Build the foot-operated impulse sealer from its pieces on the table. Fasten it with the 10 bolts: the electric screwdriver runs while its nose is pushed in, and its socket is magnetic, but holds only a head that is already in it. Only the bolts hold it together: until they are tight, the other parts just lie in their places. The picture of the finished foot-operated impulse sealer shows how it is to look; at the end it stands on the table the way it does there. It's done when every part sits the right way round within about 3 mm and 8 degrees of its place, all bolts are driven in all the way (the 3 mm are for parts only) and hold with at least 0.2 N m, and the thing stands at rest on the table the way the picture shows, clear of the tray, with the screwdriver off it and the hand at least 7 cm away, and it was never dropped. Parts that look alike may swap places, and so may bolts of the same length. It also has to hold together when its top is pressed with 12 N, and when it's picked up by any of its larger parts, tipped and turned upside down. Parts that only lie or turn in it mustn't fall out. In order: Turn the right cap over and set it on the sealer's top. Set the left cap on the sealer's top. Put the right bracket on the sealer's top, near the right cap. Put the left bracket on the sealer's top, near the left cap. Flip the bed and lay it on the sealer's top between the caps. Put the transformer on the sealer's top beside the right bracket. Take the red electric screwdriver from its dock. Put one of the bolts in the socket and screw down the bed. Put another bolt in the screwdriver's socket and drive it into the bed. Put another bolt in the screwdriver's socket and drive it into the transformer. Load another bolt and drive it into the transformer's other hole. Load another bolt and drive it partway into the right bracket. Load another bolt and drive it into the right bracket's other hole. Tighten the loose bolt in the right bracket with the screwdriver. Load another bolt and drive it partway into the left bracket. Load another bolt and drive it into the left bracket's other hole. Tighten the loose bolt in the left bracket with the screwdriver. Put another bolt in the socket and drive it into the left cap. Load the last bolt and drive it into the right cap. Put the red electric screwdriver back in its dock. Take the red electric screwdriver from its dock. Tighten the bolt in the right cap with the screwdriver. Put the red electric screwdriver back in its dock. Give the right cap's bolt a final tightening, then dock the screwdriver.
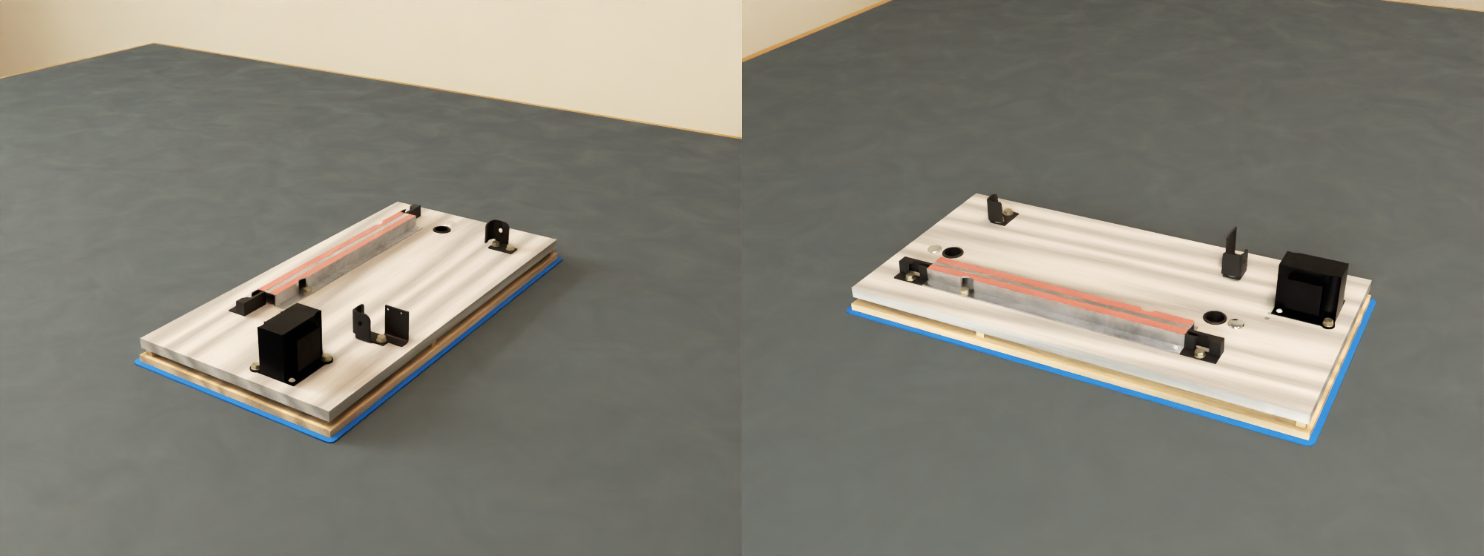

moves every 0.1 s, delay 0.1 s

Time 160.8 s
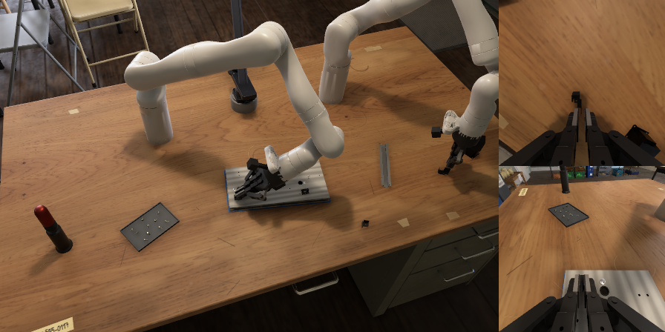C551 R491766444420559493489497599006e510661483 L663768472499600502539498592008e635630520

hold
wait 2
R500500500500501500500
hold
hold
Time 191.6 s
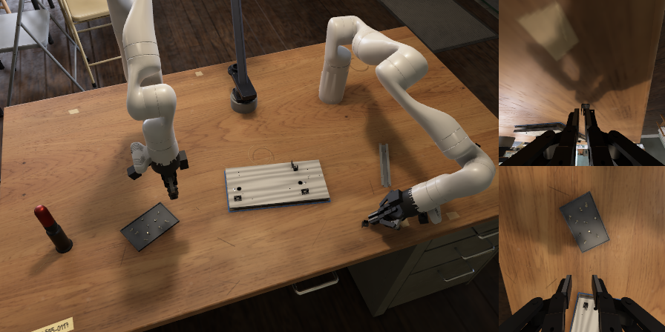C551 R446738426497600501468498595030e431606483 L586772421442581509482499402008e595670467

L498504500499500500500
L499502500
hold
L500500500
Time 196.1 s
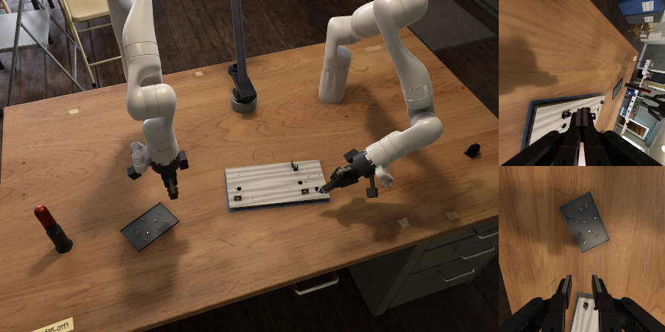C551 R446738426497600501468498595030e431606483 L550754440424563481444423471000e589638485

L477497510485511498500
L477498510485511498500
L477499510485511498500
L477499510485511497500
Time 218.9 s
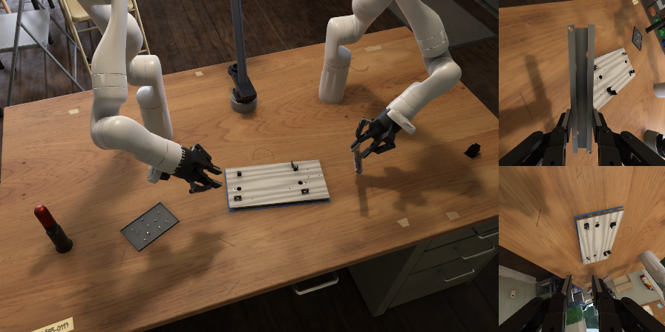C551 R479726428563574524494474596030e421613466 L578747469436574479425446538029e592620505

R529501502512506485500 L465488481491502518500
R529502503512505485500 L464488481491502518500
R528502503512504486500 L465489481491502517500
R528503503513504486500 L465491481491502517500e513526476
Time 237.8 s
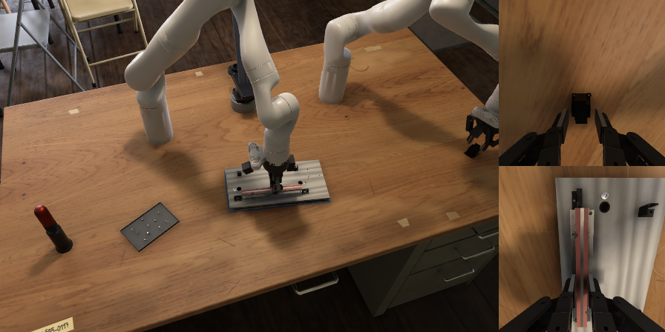C551 R518766448498600502486498599016e485627488 L689768494498600500438498579039e625640498

R500503501
R500503500
R500503500
R500504500
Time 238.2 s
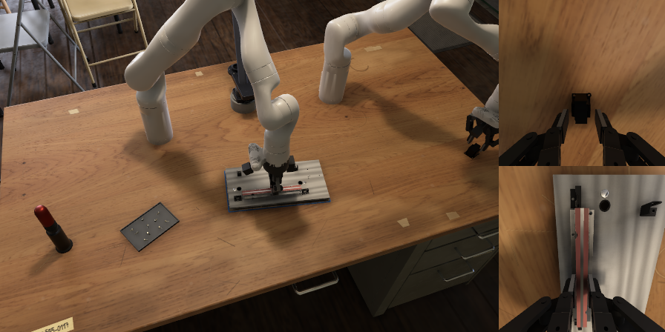C551 R518768449498600502486498599016e485627488 L689768494498600500438498579039e625640498

R500504500
R500503500
R499503500
R500503499
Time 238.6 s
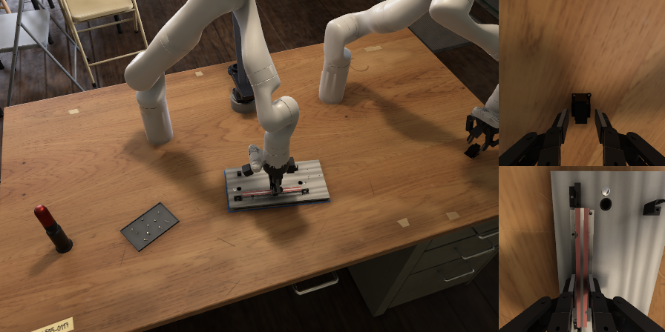C551 R518769449498600502486498599016e486628487 L689768494498600500438498579039e625640498

hold
R501501499500500500500
R501501500
R500502500
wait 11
R500502500500500500514
hold
hold
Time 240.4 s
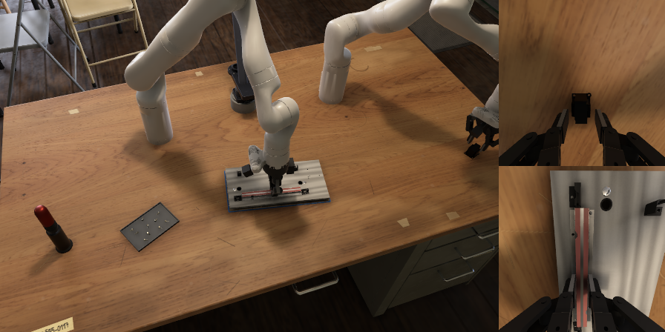C551 R518770449498600502486498599016e486628487 L689768494498600500438498579039e625640498

R500502500
hold
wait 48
L500501500
R500498500 L500502500
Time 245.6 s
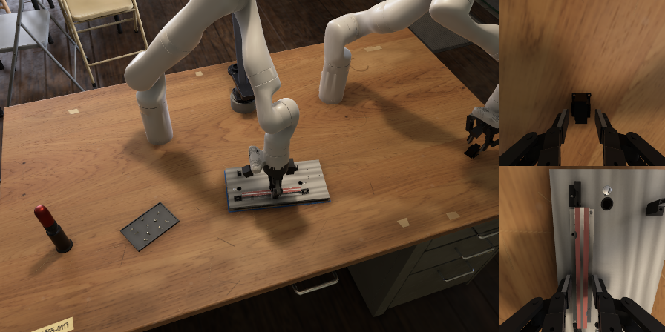C551 R518770449498600502486498599030e487629487 L689768494498600500438498579039e625640498

R500495500 L500505500
R500491500 L500508499e501506495
R500489500 L500510499
R500486500 L500511498
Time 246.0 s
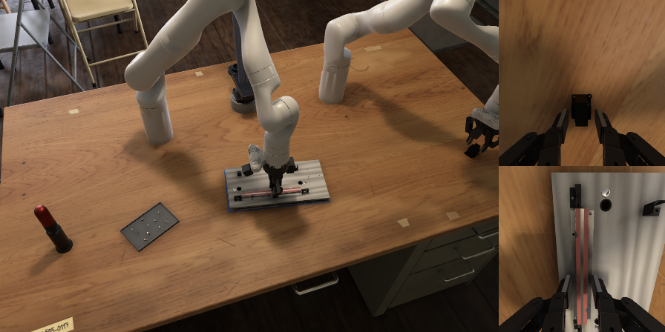C551 R518768449498600502486498599030e486628488 L689770494498600500438498579039e626641497

R501485500 L501511500
R500488500 L501509500
R500492501 L500506499
R500496500 L499504499
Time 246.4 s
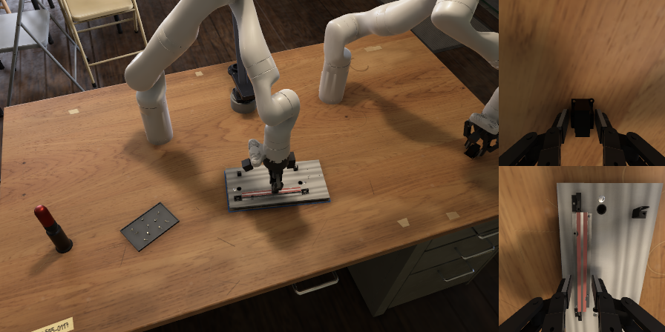C551 R517763449498600502486498599030e483625490 L689774494497600500438498579039e627644495

L499503500
hold
hold
hold
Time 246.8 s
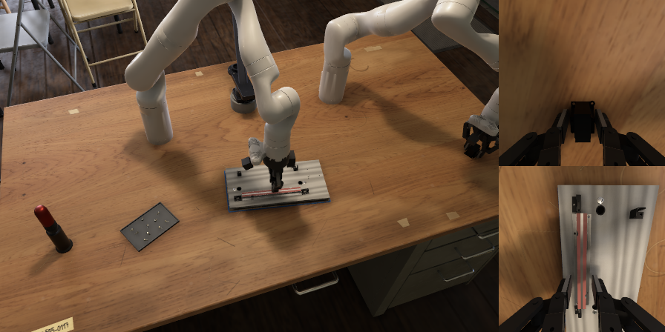C551 R517762449498600502486498599030e483625490 L689776494498600500438498579039e628644495

hold
hold
L500500500500500500483
hold
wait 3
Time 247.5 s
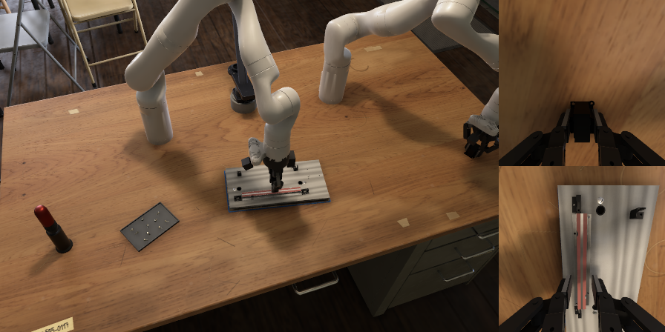C551 R517762449498600502486498599030e483625490 L689776494497600500438498579030e628644495

hold
hold
L500500499499500500490
hold
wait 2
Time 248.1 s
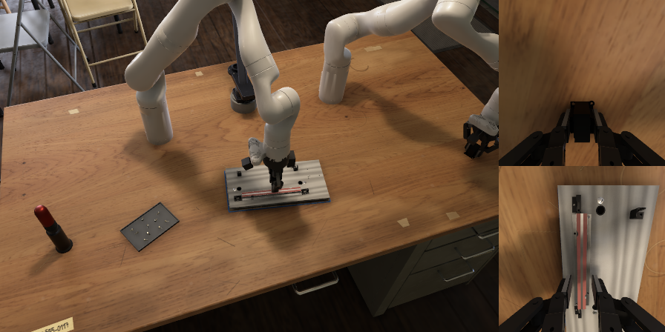C551 R517762449498600502486498599030e483625490 L689776494498600500438499579030e628644495

hold
L500500500
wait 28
R499499500500499500500 L500499500
R497496499500497500500 L500497500
R493493498500494500500 L499493499
R487490497500490500500 L496485499500501500500
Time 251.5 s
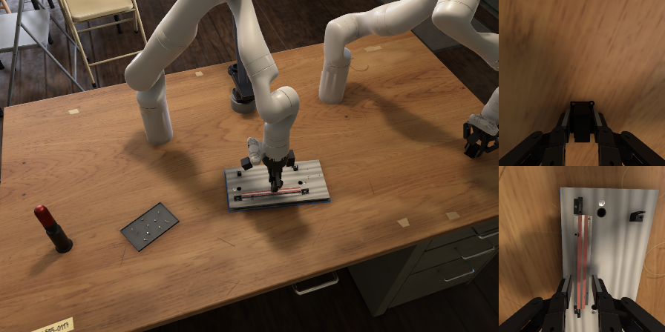C551 R517761448498600502483498599030e482624490 L689775494497600499438499579030e628644496

R481488497500487500500 L489478498500502500500
R475487496500484500500 L480474497500504500500e476480503
R471489497500482500500 L470474495501505500500
R469491495500481500500 L460476493501505500500
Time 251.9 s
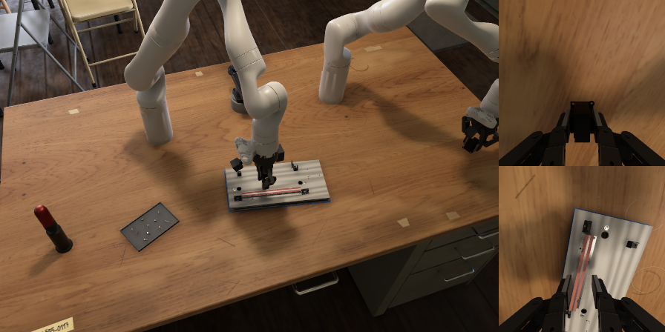C551 R507756447497600501463498593030e474619489 L683766493497600499442499581030e622638497

R469492495500481500500 L454479491500505500500
R468493494500481500500 L451484491500506500500
R468494495500481500500 L449487491501506500500e460480507
R467495495500481500500 L448489490501506500500
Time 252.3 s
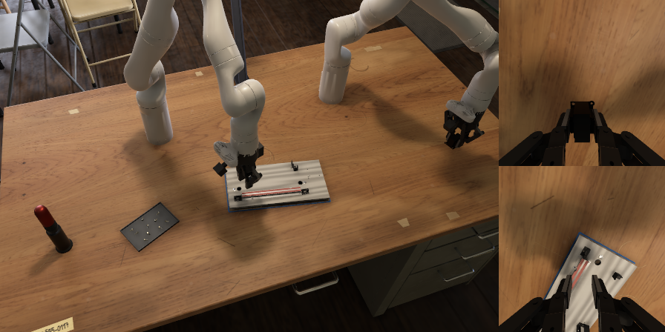C551 R494753445497600500438498578030e463614487 L663758489498600499448499586030e606627501

R467495494500481500500 L449491489500505500500e462485508
R467495494500481500500 L449494489500505501500
R467496494499481500524 L448496490500506501500
R467496494499481500500 L448496491500506500500
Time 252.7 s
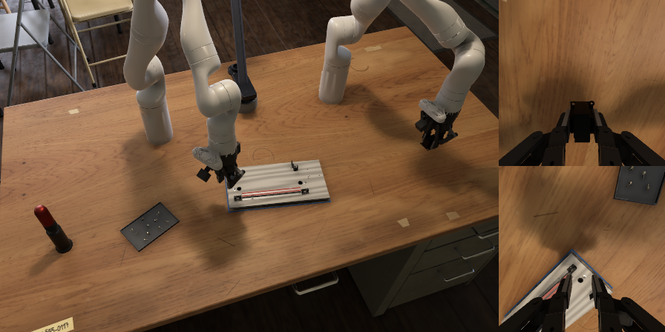C551 R479750442498600499418499557030e453610485 L641755485497600500455499589030e590620505

R467497495500481500530 L450496492500506500500e467491512
R468498496500482500500 L451497492501506500500
R469498496499482500500e475495497 L452499491501505500500
R469498495499482500500e470496496 L450500490500506500500
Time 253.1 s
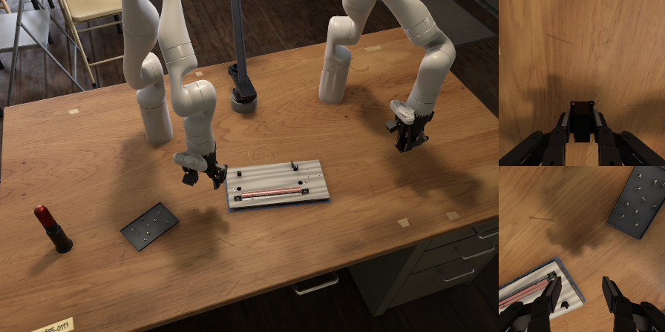C551 R465749440498600498405499532060e443608484 L620754482498600501463499593030e576616511

R468497494499481499500e468496496 L448502491500506501500
R468497494499481499500e468497498 L448503491500506500500
R467497494499482499500e468497499 L448503491499506500500
R468497494498482499500e469498501 L447503491499506500500
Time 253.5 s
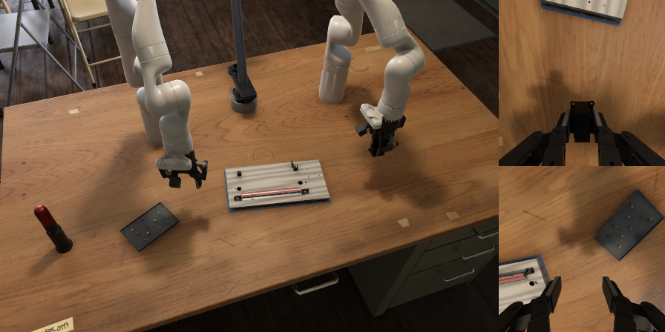C551 R451748438500600496400500504060e430606483 L598755478498600501472499596030e564614515

R468497493497482499500e469499503 L447504491500505500500
R468498494497482499500e469499504 L449506491500505500500
R468498494497482498500e469500505 L452508492500506501500
R469498495497484498500e469500507 L456510492500505501500
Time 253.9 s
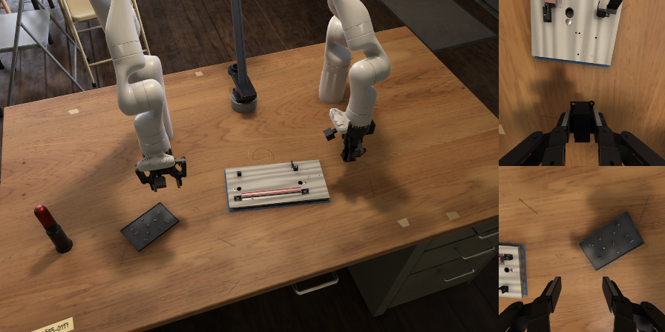C551 R438747435503600492403501477060e416605485 L576758474499600501479499598030e553615518

R470498496497485498500 L460511492500504500500
R471499496496486497500e469502510 L466511493500504500500
R472500496495487496500e464503511 L472511495499504501500
R473501496494488496500e463505511 L478511495499503501500
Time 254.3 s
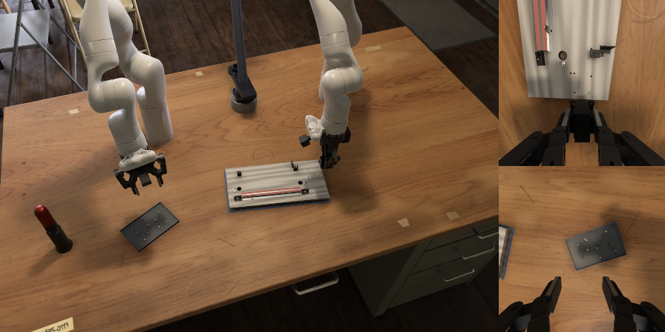C551 R425746433509599488411503455060e404605489 L560763471499600501486499599030e543619516

R475500495493489496500 L485510497500502500500
R476500496493490496500 L491508498500502500500
R476500496493491495500 L494506499
R475501496493492494500 L496505499
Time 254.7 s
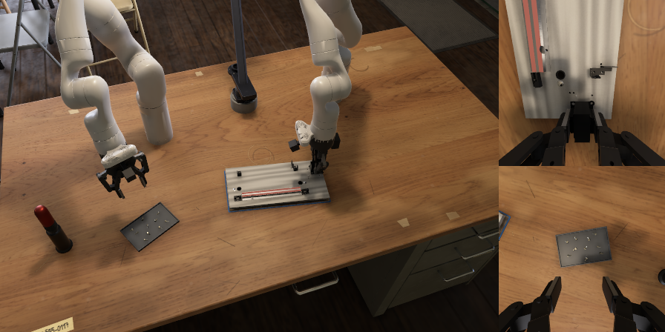C551 R415746431517596480420502441060e390607494 L554767470498600501489499599030e539622514

R474500495491493493500 L497504500500501500500
R472500496490493492500 L498502500
R470500496488494490500
R468501495487495489500
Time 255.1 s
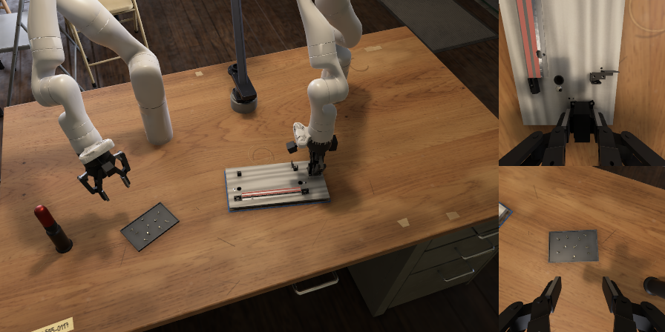C551 R404746430530591470427501431060e371614504 L553769470499600501490499600030e538623513

R467501494486496488500 L500499500
R466501494486497487500
R465502494486498487500
R465503494486498486500
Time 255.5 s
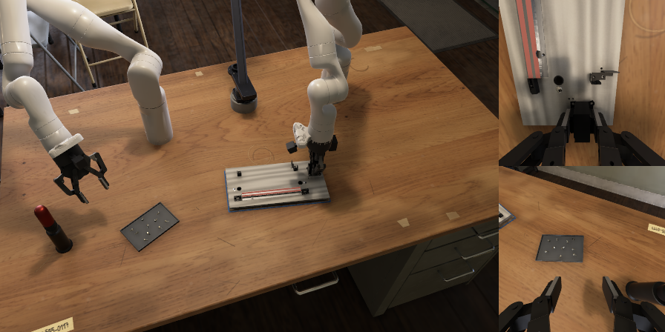C551 R389746427546576454431498427060e344634524 L553769470498600501490499600030e538623513

R466502494487499486500
R466502494487499486500
R467503492487499485500
R467504492487500485500
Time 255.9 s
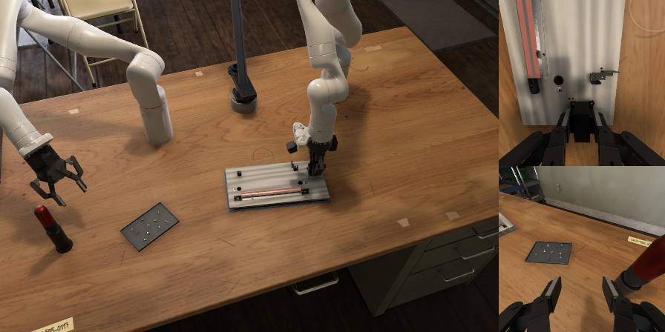C551 R375746425560555442432496427060e328666542 L553769470498600501490499600030e538623513

R470503491488500485500
R470503490488500485500
R472503488488499486500
R475503487489499487500
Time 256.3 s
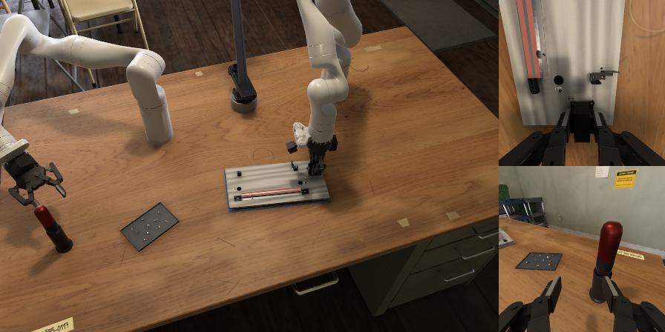C551 R361747422569529433431497428060e322697549 L553769470498600501490499600030e538623513

R482502487490499488500
R487503489493500490500
R492502491495500494500
R496501493497500497500
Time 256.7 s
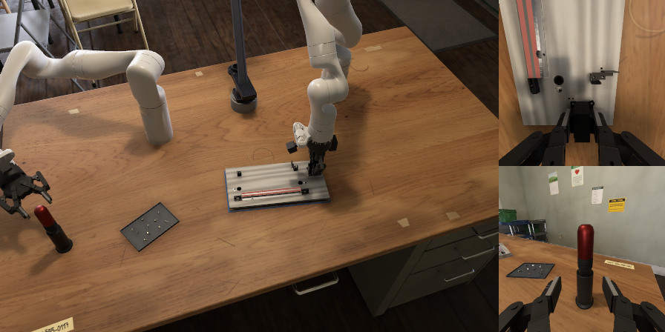C551 R353748417572509431431497428060e321718545 L553769470498600501490499600030e538623513

hold
R500500499500500499500
hold
hold
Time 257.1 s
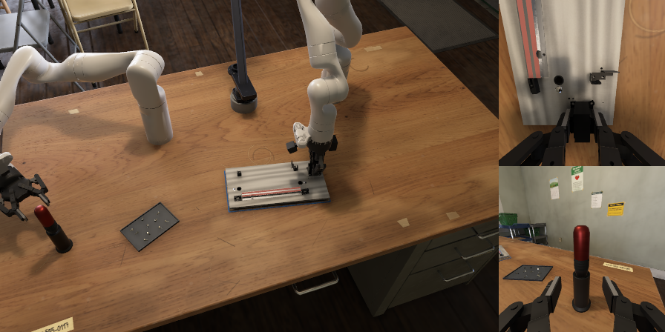C551 R352748416572506431431497428060e321722543 L553769470498600501490499600030e538623513

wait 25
L500500500
L500502501
L500503501500500499500
L500503501
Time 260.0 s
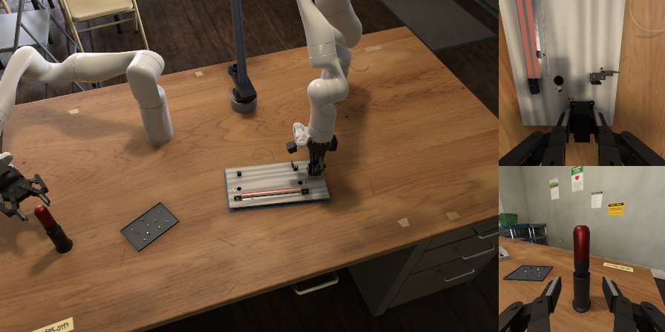C551 R352748416572506431431497428060e321722542 L553770470498600501490499600030e538624513

hold
L500501501
L500501500
L500502500
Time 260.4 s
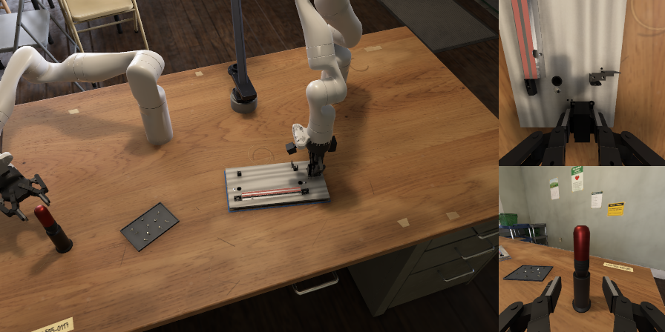C551 R352748416572506431431497428060e321722542 L553771470499600501490499600030e538624512

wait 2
L500500500
hold
L500501500
hold
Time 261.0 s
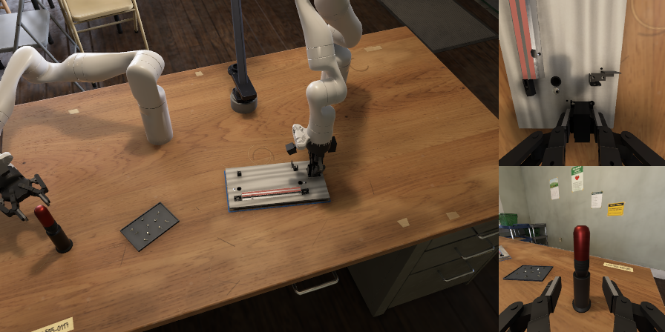C551 R352748416572506431431497428060e321722542 L553771470499600501490499600030e538624512

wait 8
L500502500500500500515
L500502500500500500510
hold
hold
hold
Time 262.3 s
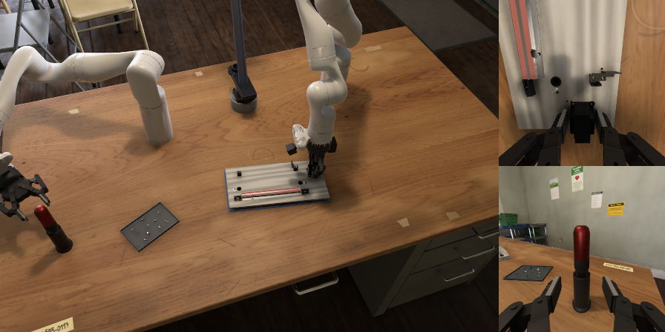C551 R352748416572506431431497428060e321722542 L553772470499600501490499600046e538625511

hold
hold
hold
hold
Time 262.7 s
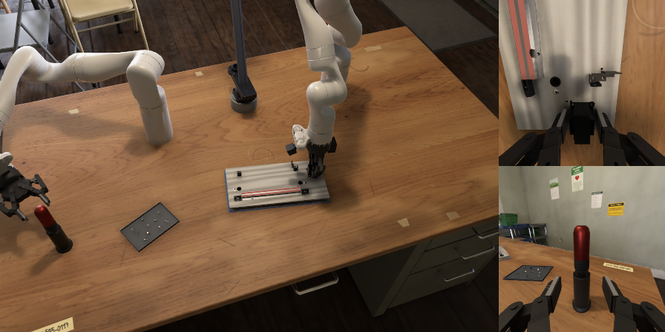C551 R352748416572506431431497428060e321722542 L553772470499600501490499600040e538625511

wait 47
R502500498 L500498500
R506501494 L500495500
R512502490 L500492500
R516503486 L500489500
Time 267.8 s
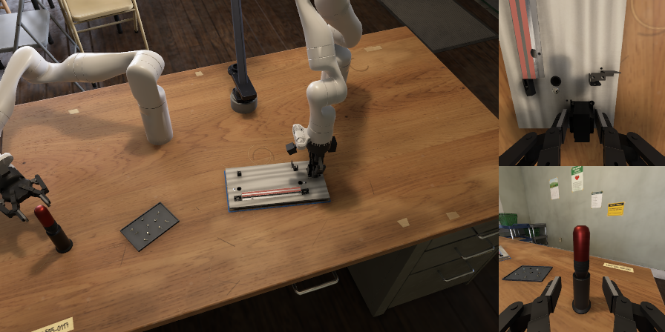C551 R353748415572506431431497428060e320722542 L553771470499600501490499600040e538624512

R519503483e499507489 L500486499e498495510
R521503482 L499485499
R518503484 L499489500
R513501489 L500492499
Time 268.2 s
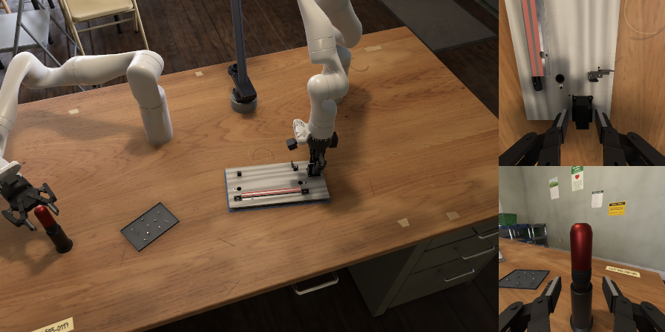C551 R361749408572506431431498427060e320724537 L553765470499600501490499600040e538622516

R507501494 L500496500
R504500497
R502500498
hold
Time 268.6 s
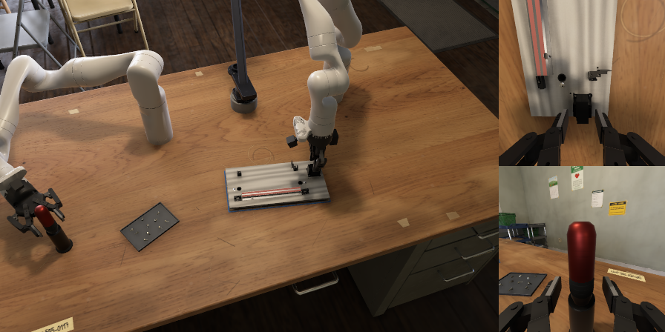C551 R365750404572506431431497428060e319725535 L553763470499600501490499600040e538621518

R500500500
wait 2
R500500500500500500460
R500500500500500500460
R500500500500500500460
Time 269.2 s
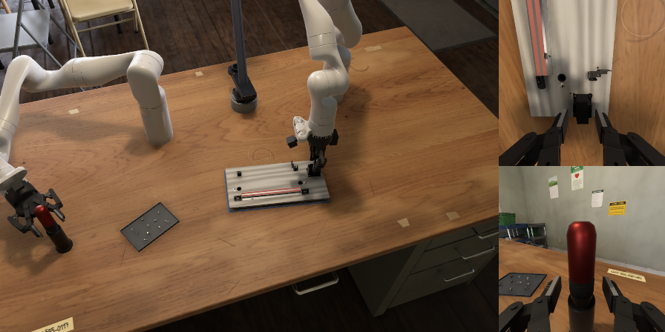C551 R365750404572506431431497428054e319725535 L553763470499600501490499600040e538621518

R500500500500500500460
R500500500500500500490
R500500500500500500490
R500500500500500500490
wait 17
R500499500 L500498500500499500500
R500496500 L500496500500497500500
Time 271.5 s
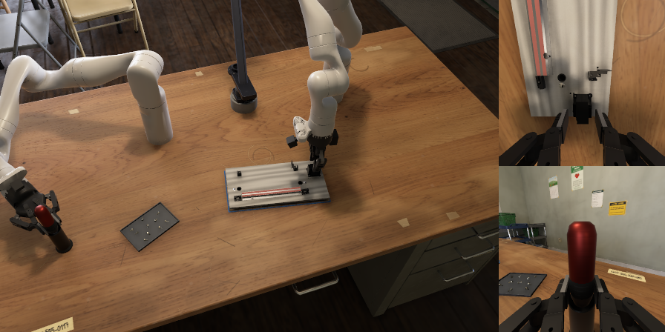C551 R365749404572506431431497428032e319725535 L553763470499600501490499600040e538621518

R500490500 L499492500500493500500
R500482500 L499488500500489500500
R500473500 L499484499500485500500
R500465499 L500481499500483500500
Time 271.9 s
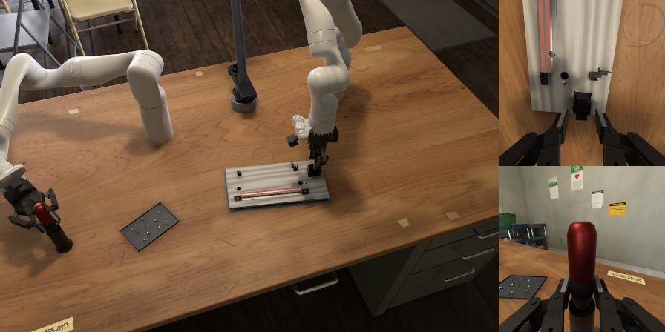C551 R365746404572506431431497428032e319722535 L552760471499600501480499598040e538620520

R501459500 L500480499500482500500
R503456501500499500500 L500479499500481500500e494497513
R511459503499497500500 L499479499500481500500
R519464504499495499500 L498479498500482500500
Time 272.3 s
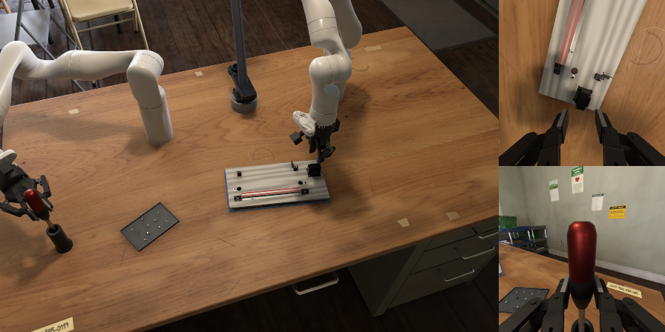C551 R366730404573507431431498427032e318711536 L552751471499600500455499589040e537617526

R531472507499494498500 L497480498501482500500
R538479508499492499500 L498480499501482500500
R544487510499491498500 L498479498500482500500
R548493511499491498500 L498480497500481500507e493500509
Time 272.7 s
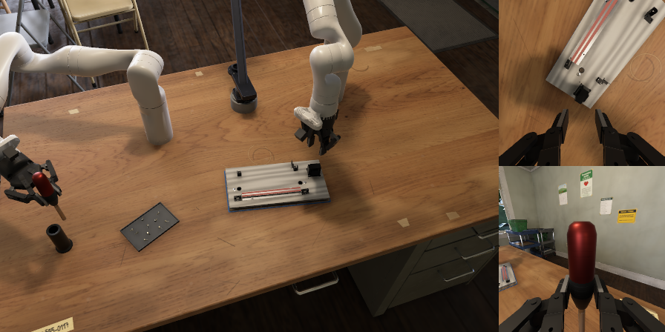C551 R378717407578505438438497421032e318703534 L550742470498600500432499574040e536616531

R550497512499491498500 L497480496500481500500
R551498512499490498500 L498481496501482499521
R550498512500490498500 L498480496501482500500
R550499512500490498500 L497481497500482500500
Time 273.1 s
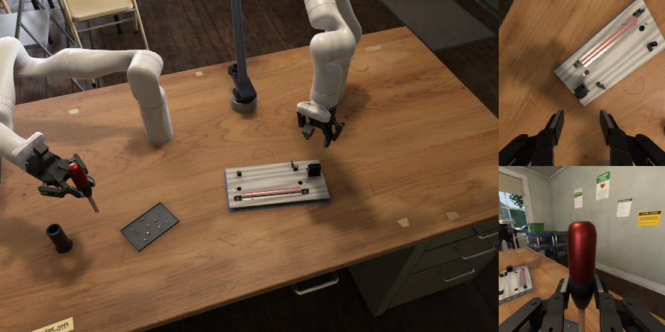C551 R399715411586502450450498414032e317705529 L548733468499600499414500552062e534616535

R549500512500491498500 L497480496500482500500
R548502512500491498500 L496480496501482500500
R549502512500491498500 L498480496501481500500e491504502
R549501512500491499500 L497481497500482500500
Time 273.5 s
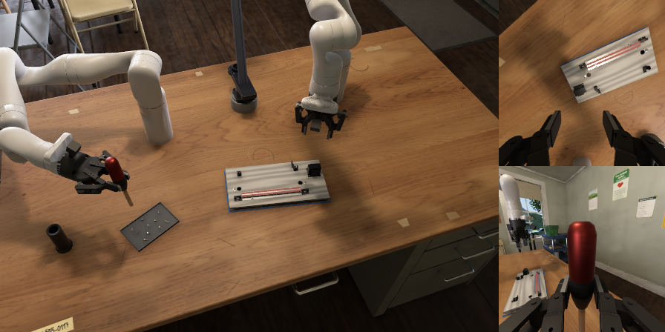C551 R421715416593500463463499407032e316707518 L546724467499600498404499526061e532615537

R549500512500491499500 L496482496500482500500
R549501513501491498500 L496482495500482500500
R550503513501491498500 L496481495501481500500
R550504512501491498500 L496481495501481500500
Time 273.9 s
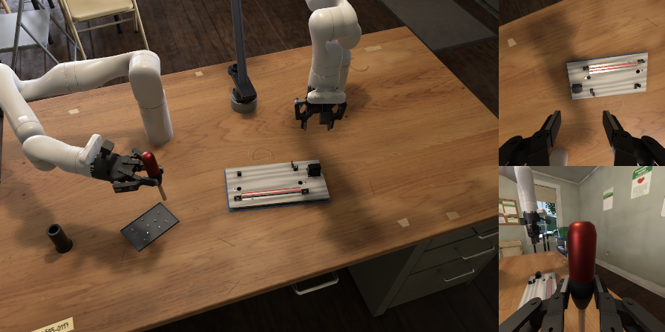C551 R443716421597498476476500403032e316710502 L544716464499600497400499499061e529617538

R550503512501491499500 L496481494500482500500
R549503513501491499500 L497481494500482500500e491507495
R550503514500491499500 L497481494501482500500
R550505512500491499500 L496482494501482500500
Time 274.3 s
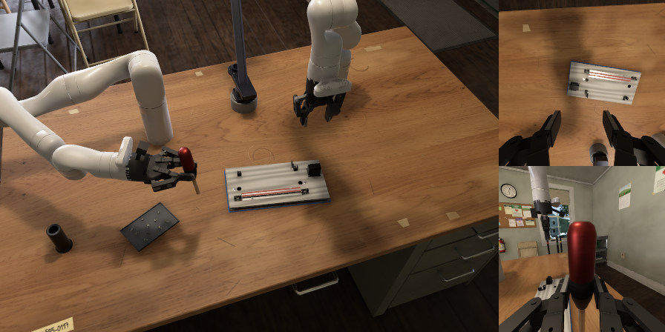C551 R465717426599496489490502401032e321715481 L541707461500600497404499471061e527619537

R550504512501491499500 L496482493500481500500
R549504511501491500500 L495482493500481501500
R549503511501491501500 L495482492500482500500
R549503510500491501500 L495482492500482500500
